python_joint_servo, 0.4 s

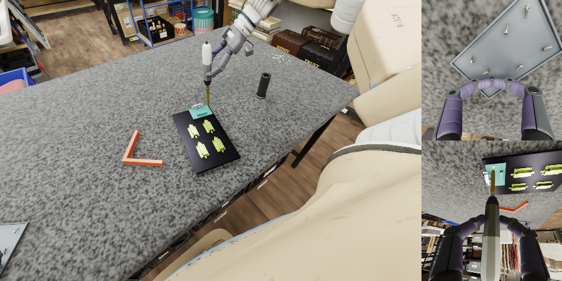R joints 115 50 -118 59 -57 51 -43, 528 -366 190, 25 61 -75, -92 39 1, 20, tips 0 -18 146, 0 18 146. L joints 104 47 -122 101 -65 3 -109, 394 358 2, 2 0 -100, 33 -94 0, 0, tips 0 7 130, 0 -6 130. Torso joints 409. Base. Head -37 52. Camera 91 -46 511, 49 -37 -79, -60 -80 0
right.servo_j([2.006, 0.874, -2.064, 1.037, -1.003, 0.894, -0.746])
right.gripper.move(0.020)
right.move_thumb(0.000, -0.018, 0.146)
right.move_index(0.000, 0.018, 0.146)
left.servo_j([1.823, 0.828, -2.133, 1.756, -1.135, 0.044, -1.903])
left.gripper.move(0.000)
left.move_thumb(0.000, 0.007, 0.130)
left.move_index(0.000, -0.006, 0.130)
torso.move(0.409)
base.move(0.000, 0.000, 0.000)
head.move(-0.646, 0.907)

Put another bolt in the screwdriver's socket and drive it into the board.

right.servo_j([2.005, 0.874, -2.063, 1.037, -1.002, 0.895, -0.746])
right.gripper.move(0.005)
right.move_thumb(0.000, 0.014, 0.128)
right.move_index(0.000, -0.027, 0.114)
left.servo_j([1.871, 0.838, -2.117, 1.776, -1.181, 0.076, -1.895])
left.move_thumb(0.000, -0.001, 0.125)
left.move_index(0.000, 0.006, 0.122)
torso.move(0.411)
